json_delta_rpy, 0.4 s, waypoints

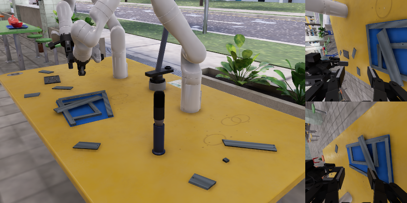R 462 -120 208, 24 62 -75, -26 -70 -66, 54. L 456 -13 209, -20 -78 -60, 21 56 -80, 54. Camera 914 1144 536, -56 -73 -39, -79 61 0

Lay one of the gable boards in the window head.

{"right": {"position": {"x": 4.9, "y": 24.1, "z": -27.7}, "rotation": {"roll": -12.0, "pitch": 2.1, "yaw": 5.9}}, "left": {"position": {"x": 3.6, "y": 24.3, "z": 35.0}, "rotation": {"roll": 0.0, "pitch": -0.1, "yaw": 0.0}}}
